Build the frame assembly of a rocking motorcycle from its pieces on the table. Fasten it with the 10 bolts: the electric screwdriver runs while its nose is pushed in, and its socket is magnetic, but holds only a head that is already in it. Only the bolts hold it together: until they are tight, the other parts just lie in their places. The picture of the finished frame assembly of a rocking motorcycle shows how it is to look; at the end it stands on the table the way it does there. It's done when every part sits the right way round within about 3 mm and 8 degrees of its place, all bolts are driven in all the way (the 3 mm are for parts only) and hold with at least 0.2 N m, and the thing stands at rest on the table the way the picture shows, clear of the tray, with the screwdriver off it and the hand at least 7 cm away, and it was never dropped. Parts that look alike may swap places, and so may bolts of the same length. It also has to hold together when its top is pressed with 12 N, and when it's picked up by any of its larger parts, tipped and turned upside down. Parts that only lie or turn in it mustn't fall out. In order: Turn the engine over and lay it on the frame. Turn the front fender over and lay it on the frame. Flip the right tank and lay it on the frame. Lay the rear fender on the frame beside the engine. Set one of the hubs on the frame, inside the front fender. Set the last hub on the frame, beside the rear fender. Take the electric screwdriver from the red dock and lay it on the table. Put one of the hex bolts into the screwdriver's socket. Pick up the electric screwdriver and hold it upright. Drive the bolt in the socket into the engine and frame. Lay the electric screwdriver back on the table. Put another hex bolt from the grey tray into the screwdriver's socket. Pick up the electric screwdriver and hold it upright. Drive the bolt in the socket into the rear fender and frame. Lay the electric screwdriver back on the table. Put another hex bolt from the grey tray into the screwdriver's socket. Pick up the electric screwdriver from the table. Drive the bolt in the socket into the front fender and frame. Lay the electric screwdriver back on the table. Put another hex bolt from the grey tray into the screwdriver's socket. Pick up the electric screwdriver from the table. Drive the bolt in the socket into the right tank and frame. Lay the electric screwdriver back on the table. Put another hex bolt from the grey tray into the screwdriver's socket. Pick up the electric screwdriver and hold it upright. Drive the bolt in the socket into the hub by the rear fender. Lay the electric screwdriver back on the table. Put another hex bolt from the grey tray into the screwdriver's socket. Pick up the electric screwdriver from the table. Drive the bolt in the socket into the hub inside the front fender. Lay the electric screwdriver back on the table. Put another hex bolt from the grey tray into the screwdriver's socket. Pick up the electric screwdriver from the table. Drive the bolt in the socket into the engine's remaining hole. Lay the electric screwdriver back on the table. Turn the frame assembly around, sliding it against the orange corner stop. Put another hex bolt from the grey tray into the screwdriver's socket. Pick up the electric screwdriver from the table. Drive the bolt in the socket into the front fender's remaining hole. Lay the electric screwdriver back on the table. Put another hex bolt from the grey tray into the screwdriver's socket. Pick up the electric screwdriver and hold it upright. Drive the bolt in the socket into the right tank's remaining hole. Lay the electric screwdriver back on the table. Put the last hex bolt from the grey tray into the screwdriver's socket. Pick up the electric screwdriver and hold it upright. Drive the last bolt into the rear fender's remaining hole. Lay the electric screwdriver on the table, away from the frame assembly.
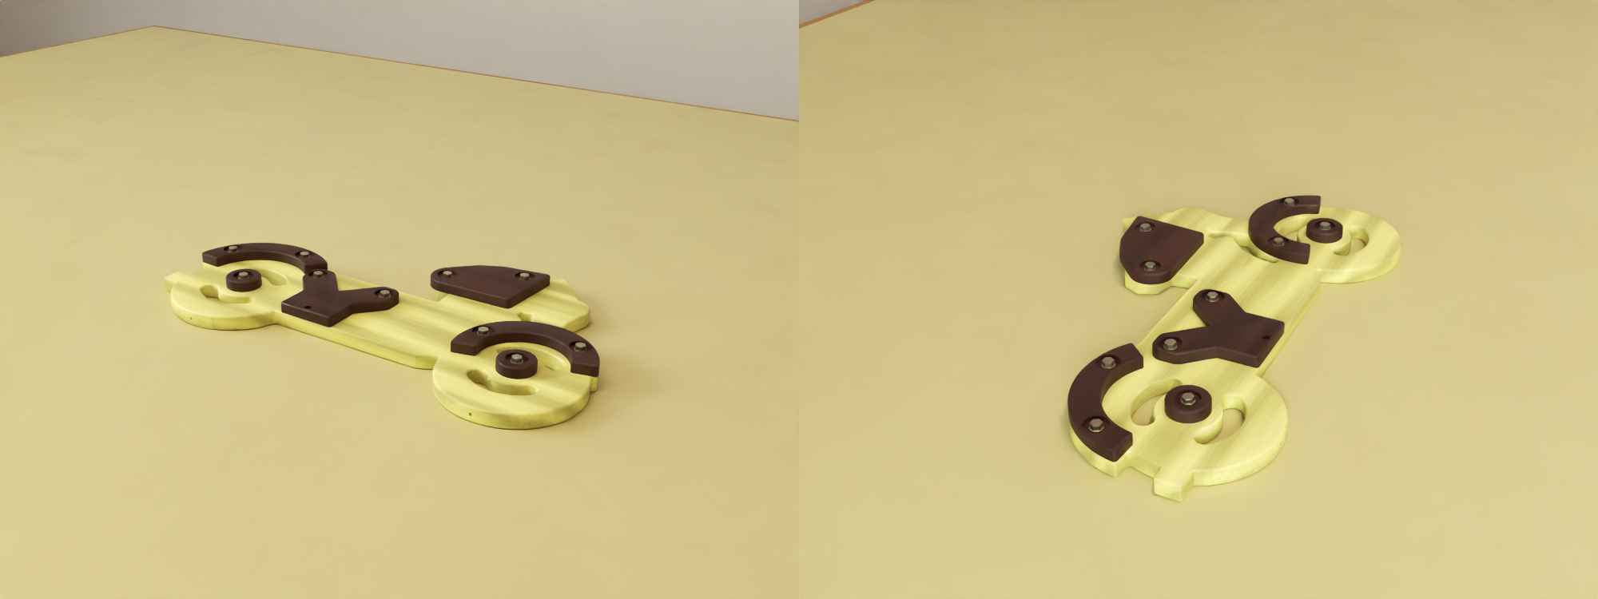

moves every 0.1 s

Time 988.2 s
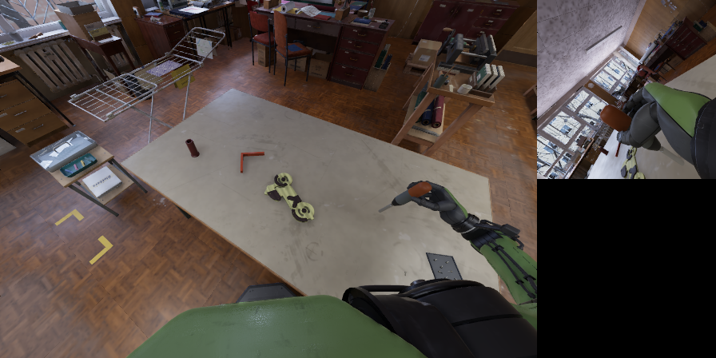C554 R620618326403496523523495597028t515525624i524567625m506568624r490543556e620588244 E495554

hold
hold
hold
R500505500
R500513500e500514500
R500521500e500522500
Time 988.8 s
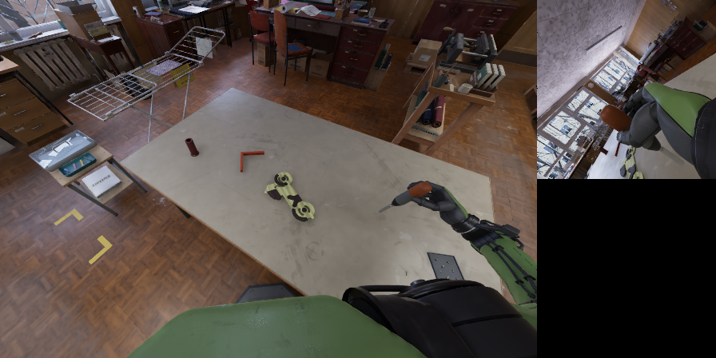C554 R620618325403496523523495597028t515525624i524567625m506568624r490543556e620588244 E495554

R500525501e500525500
R500524501e500525500
R500519500e500520500
R500510500t505529490
hold
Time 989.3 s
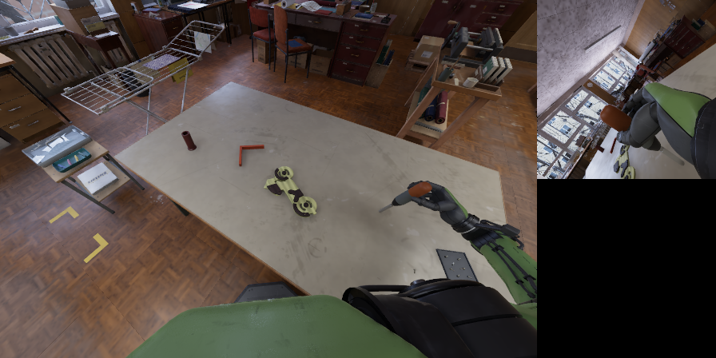C554 R620618326403495523523495597028t515525624i524567625m506568624r490543556e620588244 E495554

hold
hold
hold
hold
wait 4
R503496506501501498500
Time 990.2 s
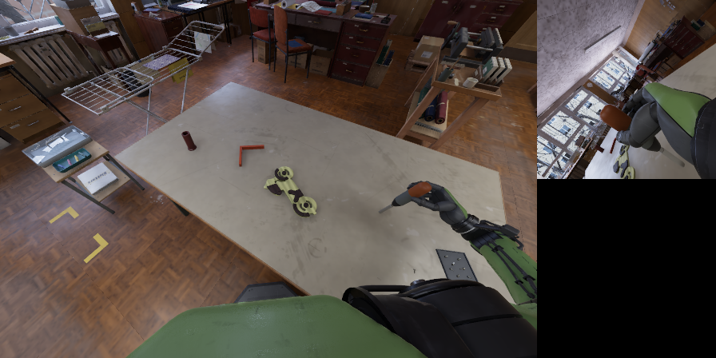C554 R620619326403496523524495597028t515525624i524567625m506568624r490543556e620588244 E495554

R508491514502504495500
R513488523503507491500
R517489528502510490500
R519492529502512490500
R521495529501514490500
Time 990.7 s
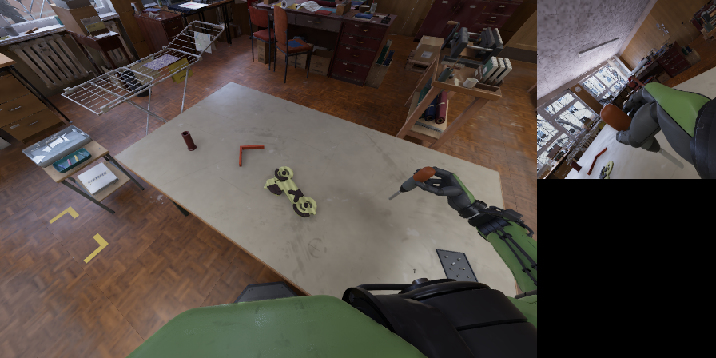C554 R628614339408509539538487592028t516525624i524567625m506568624r490543556e621585247 E495554

R522498528501515489500
R523499526500516490500
R524500523499516490500
R525500521499516490500
R525500519498515490500
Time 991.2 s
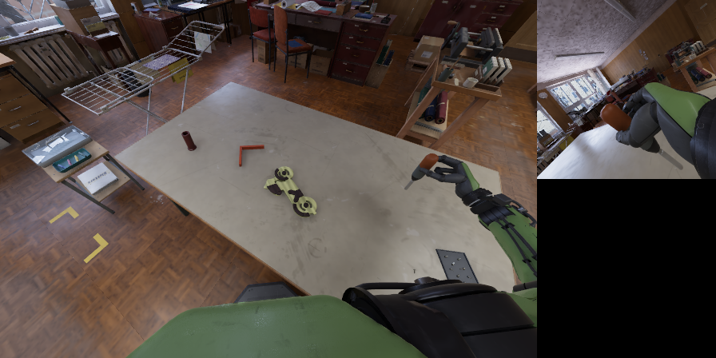C554 R641615352426525562558478578028t516525624i524567625m506567624r490543556e621584250 E495554

R525501517497515490500
R525502515497515490500
R525502513496515490500t503530489
R525503510495514490500
R524503507494514489500
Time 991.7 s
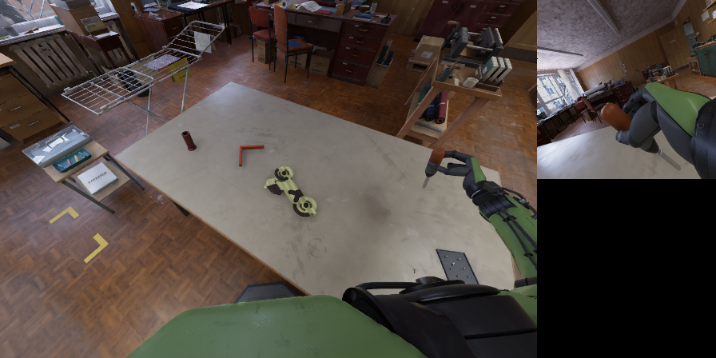C554 R654617359450542576572472563028t516525624i524567625m506567624r490543556e622583252 E495554

R522504505493513489500t502529490
R520505503492513489500
R518505501492512489500
R516505499491511489500
R512505498490511489500
